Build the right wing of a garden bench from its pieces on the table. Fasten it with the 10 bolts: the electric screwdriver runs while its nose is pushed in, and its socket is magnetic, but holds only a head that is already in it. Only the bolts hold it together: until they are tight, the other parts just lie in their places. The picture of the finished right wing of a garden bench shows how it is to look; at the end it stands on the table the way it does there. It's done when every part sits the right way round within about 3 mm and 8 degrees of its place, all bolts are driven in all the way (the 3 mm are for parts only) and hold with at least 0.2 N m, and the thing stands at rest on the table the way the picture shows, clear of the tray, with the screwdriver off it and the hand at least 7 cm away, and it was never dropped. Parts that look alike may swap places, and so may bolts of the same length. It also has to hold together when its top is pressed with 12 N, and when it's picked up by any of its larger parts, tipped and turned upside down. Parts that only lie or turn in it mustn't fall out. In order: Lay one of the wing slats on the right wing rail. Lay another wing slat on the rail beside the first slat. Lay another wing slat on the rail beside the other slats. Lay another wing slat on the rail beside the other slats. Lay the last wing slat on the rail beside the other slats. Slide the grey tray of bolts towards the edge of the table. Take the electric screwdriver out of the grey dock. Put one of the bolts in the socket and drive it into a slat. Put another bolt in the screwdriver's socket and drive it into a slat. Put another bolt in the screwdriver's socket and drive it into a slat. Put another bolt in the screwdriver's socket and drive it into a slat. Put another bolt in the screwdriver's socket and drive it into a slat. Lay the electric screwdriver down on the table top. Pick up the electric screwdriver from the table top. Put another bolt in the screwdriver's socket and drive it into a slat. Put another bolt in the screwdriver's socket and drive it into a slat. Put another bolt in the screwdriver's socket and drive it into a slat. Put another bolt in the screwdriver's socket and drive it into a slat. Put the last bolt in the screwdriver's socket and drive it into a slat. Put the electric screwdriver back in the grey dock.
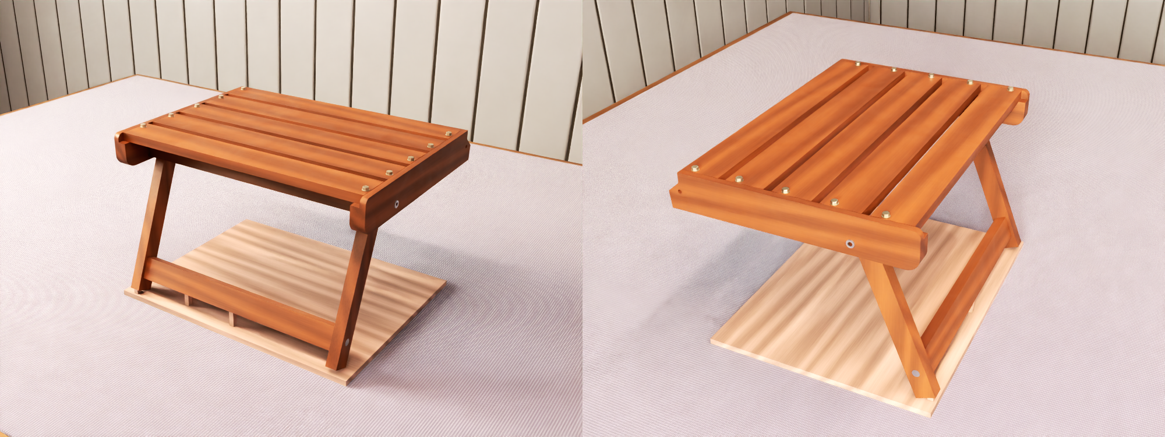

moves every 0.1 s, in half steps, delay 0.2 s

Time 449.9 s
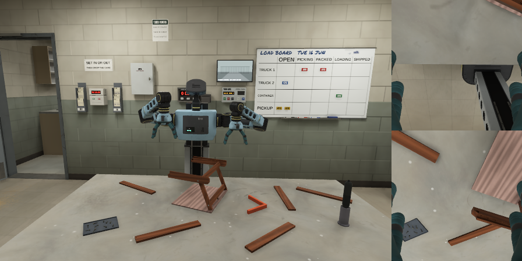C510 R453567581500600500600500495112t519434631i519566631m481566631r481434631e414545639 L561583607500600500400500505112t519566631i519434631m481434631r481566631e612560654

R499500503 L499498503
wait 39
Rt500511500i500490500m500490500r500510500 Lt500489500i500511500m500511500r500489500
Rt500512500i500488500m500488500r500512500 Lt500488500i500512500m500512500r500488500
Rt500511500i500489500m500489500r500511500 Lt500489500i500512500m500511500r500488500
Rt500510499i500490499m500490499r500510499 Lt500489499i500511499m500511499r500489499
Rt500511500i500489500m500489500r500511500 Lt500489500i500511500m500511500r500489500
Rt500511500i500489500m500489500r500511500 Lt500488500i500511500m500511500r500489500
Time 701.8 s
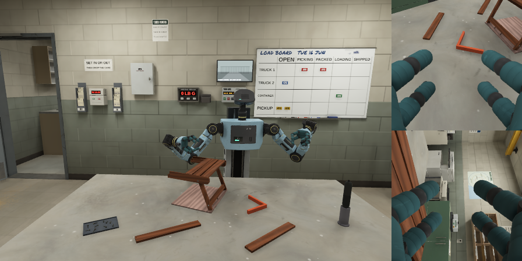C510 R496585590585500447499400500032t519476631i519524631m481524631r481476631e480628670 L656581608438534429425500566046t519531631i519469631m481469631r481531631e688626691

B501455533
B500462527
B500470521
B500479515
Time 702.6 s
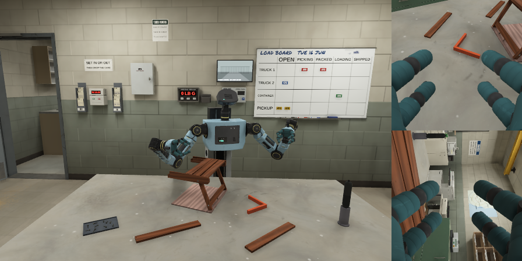C510 R486585574591500460499400500032t519476631i519524631m481524631r481476631e460629654 L641581616449534421416500554046t519531631i519469631m481469631r481531631e664626701

hold
hold
hold
hold
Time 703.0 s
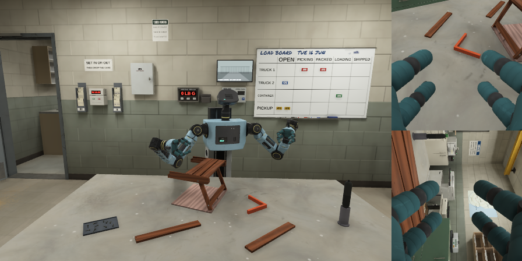C510 R486584575591500459500400500032t519476631i519524631m481524631r481476631e460629654 L642581616449534421416500554046t519531631i519469631m481469631r481531631e664626701

hold
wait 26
R499504503
R499512503
R496530502
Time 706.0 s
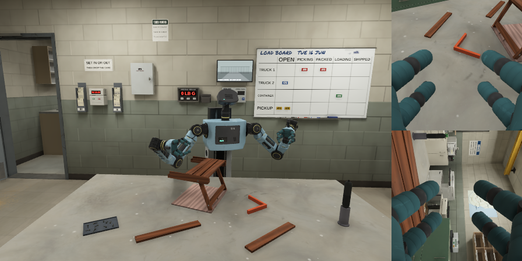C510 R486585575591500459500400500032t519476631i519524631m481524631r481476631e460629654 L642581616449534421416500554046t519531631i519469631m481469631r481531631e664626701

R494552502
R496572502500498500500
R500584500
R509582496
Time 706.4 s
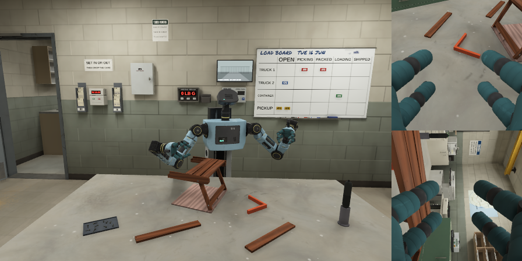C510 R485592575591499460499400500032t519476631i519524631m481524631r481476631e462631657 L642581616449534421416500554046t519531631i519469631m481469631r481531631e664626701

R518570492
R526554489
R528538488
R527526491
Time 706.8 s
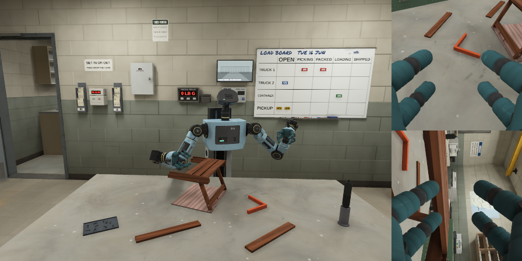C510 R488605573592499460499400500032t519476631i519524631m481524631r481476631e466635659 L642581616449534421416500554046t519531631i519469631m481469631r481531631e664626701

R519514494
R514508496
hold
hold
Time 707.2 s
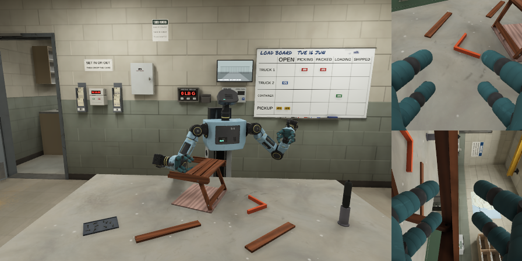C510 R492609572592499460499400500032t519476631i519524631m481524631r481476631e468636659 L642581616449534421416500554046t519531631i519469631m481469631r481531631e664626701

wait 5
R501500502
R504500500
R512498497
R519498494
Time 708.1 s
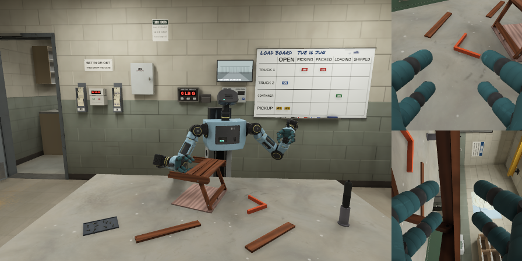C510 R492609571592500460499400500032t519476631i519524631m481524631r481476631e468636659 L642581616449534421416500554046t519531631i519469631m481469631r481531631e664626701

R525498492
R528498490
R528498490498500501500
R528500490
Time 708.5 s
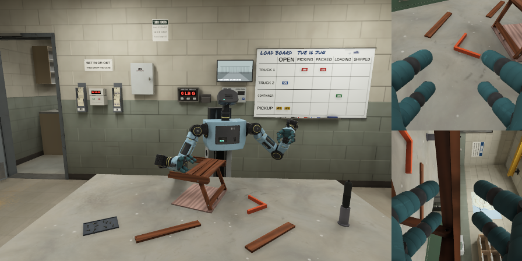C510 R496609570592500460499400500032t519476631i519524631m481524631r481476631e470636658 L642581616449534421416500554046t519531631i519469631m481469631r481531631e664626701

R527500491
R521498493
R515498494
hold
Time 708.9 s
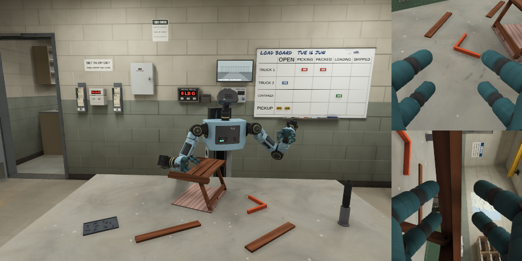C510 R501609568592500460500400500032t519476631i519524631m481524631r481476631e472637657 L642581616449534421416500554046t519531631i519469631m481469631r481531631e664626701

hold
hold
Rt500506500i500495500m500495500r500505500
hold
Ri500494500m500495500r500505500
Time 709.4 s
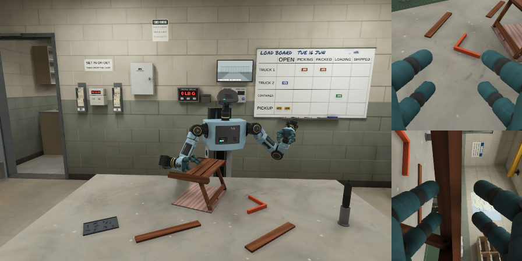C510 R502609567592500460500400500031t519477631i519524631m481524631r481476631e472637657 L642581616449534421416500554046t519531631i519469631m481469631r481531631e664626701

Rt500506500i500494500m500495500r500505500
Rt500506500i500495500m500495500r500505500
Ri500494500m500495500r500505500
Rt500506500i500494500m500495500r500505500
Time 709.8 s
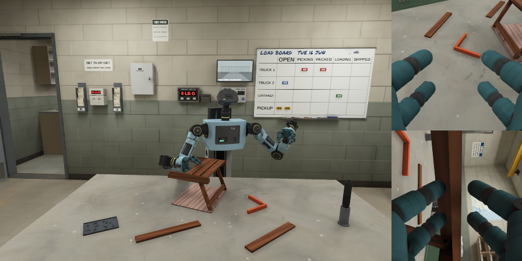C510 R502609567592500460500400500016t519484631i519517631m481517631r481482631e472637657 L642581616449534421416500554046t519531631i519469631m481469631r481531631e664626701

Rt500506500i500495500m500495500r500505500
Rt500506500i500494500m500495500r500505500
Rt500500499i500494500m500495500r500505500
Ri500497500m500495500r500503500
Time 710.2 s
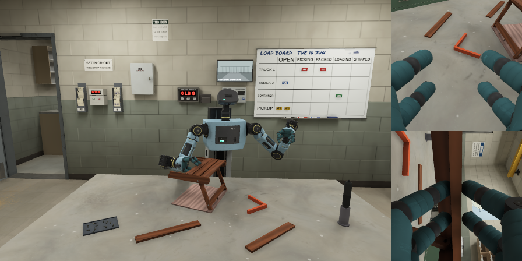C510 R502609567592500460500400500006t519490632i519512631m481513631r481487631e472637657 L642581616449534421416500554046t519531631i519469631m481469631r481531631e664626701

Ri500500499m500494500r500499500
Ri500501499m500494499
Rt500505499i500491497m500493497r500508497
Rt500510496i500484493m500487493r500516493
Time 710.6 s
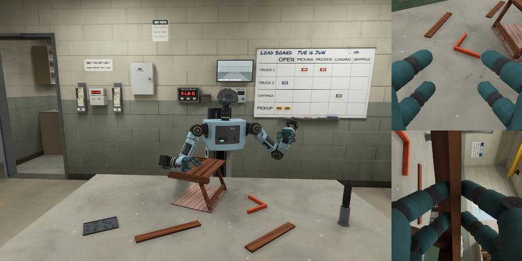C510 R501609567592499460500400501005t519489631i519510631m481508632r481488632e472637657 L642581616449534421416500554046t519531631i519469631m481469631r481531631e664626701

R501500502t500513495i500479490m500482490r500521490
Rm500482490
Rt500511495m500483490
hold
R499498503
R499496503
R499494503
R499492503
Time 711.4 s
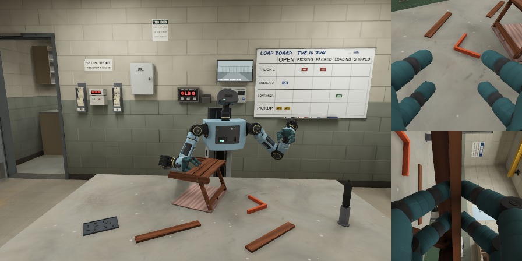C510 R502609567592500460500400500000t519491630i519508631m481506630r481491631e472637657 L642581616449534421416500554046t519531631i519469631m481469631r481531631e664626701

R499492503500498500500
hold
R497496503500496500500
Rr500517491
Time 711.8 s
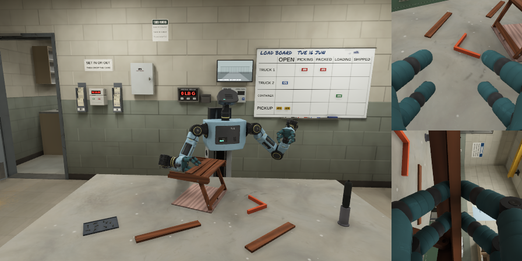C510 R501608567592500461500400500000t519492630i519505630m481506630r481492630e471636656 L642581616449534421416500554046t519531631i519469631m481469631r481531631e664626701

R495500504r500518491
hold
R497502503
R499502503m500485492
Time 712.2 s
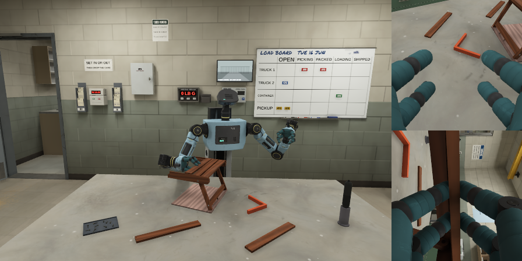C510 R501608568593500462500400500000t519492630i519505630m481505630r481492630e471636656 L642581616449534421416500554046t519531631i519469631m481469631r481531631e664626701

R499504503
hold
hold
hold
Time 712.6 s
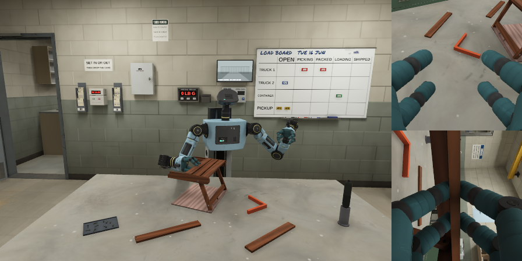C510 R501608568592500462500400500000t519492630i519505630m481505630r481492630e471636656 L642581616449534421416500554046t519531631i519469631m481469631r481531631e664626701

Ri500482490
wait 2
Rt500509496i500484492m500486493r500516492
Rt500504498i500493497m500494497r500507497
Rt500499500i500501500m500501500r500499500
Rt500497500i500502500m500503500r500497500
Rt500495500i500504500m500504500r500495500
Rt500486500i500515499m500514500r500486500
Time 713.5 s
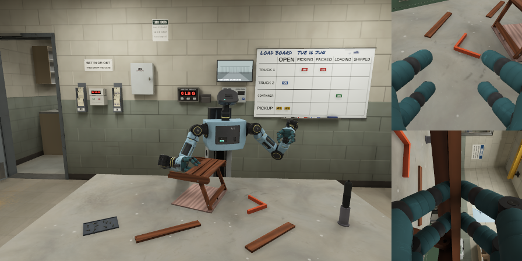C510 R501609568592500462500400500000t519491630i519507631m481507630r481491631e471636656 L642581616449534421416500554046t519531631i519469631m481469631r481531631e664626701

Rt500487501i500519499m500516500r500486500
Ri500514500m500513501
Ri500507500
Rr500498500
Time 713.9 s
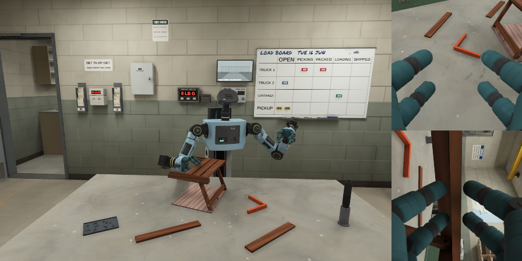C510 R501609568593500462500400500026t519479630i519521631m481519630r481479631e471636656 L642581616449534421416500554046t519531631i519469631m481469631r481531631e664626701

Rt500499500
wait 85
R497498503
R493498505
R488500507
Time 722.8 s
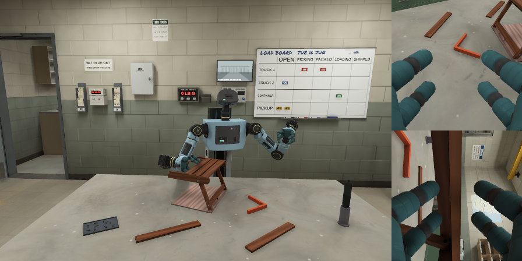C510 R501609568593500462500400500032t519476631i519524631m481523631r481476631e471636656 L642581616449534421416500554046t519531631i519469631m481469631r481531631e664626701

R480500510
R473500513
R466500516t500498500i500502500m500502500r500498500
R458494520
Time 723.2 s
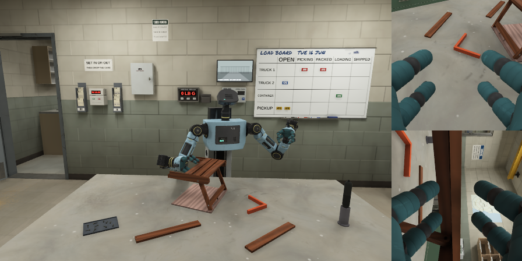C510 R498609569593500462500400500032t519476631i519524631m481523631r481476631e470636657 L642581616449534421416500554046t519531631i519469631m481469631r481531631e664626701

R455484521t500497500i500503500m500503500r500497500
R452472520502500499500t500496500i500504500m500504500r500496500
R453464517506504498500t500497500i500503500
R454458510511510495500t500496500i500504500m500505500r500495500
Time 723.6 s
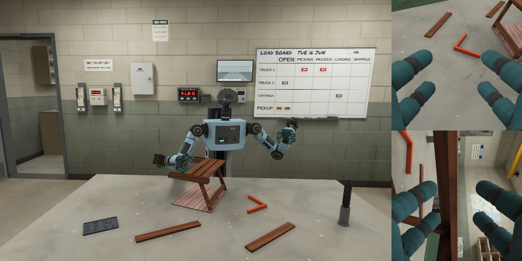C510 R490607572592500462500400500038t519473631i519527631m481526631r481474631e467635658 L642581616449534421416500554046t519531631i519469631m481469631r481531631e664626701

R458458504517514493500
R464462496524520490500
R467466488528524488500
R472472484531526487500
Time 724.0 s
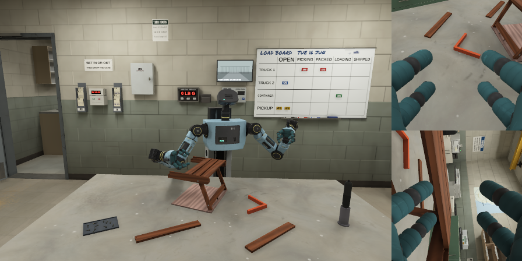C510 R483600573589501455496401491045t519469631i519530631m481530631r481469631e463633659 L642581616449534421416500554046t519531631i519469631m481469631r481531631e664626701

R473474483533528486500
R473476483532530484500
R474476485530530483500
R474476485529530481500
